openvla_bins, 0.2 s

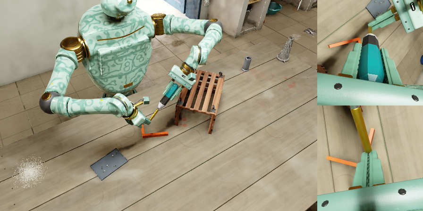R -51 71 1144, 49 34 80, 53 61 -59, 2. L 45 -46 1107, -57 77 29, -82 -56 -12, 29. Base. Camera 1038, 1 -70 -72

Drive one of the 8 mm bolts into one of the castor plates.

128 128 128 128 128 128 1 129 127 128 128 128 128 2 128 128 128
